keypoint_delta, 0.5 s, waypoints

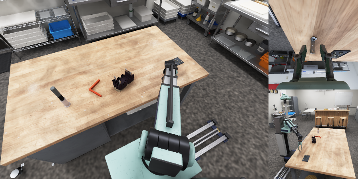R 353 849 742, 40 87 28, -59 1 81, 42. Base. Camera 899, 0 82 58, 100 0 0

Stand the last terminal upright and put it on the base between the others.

R545486513444526502402525450
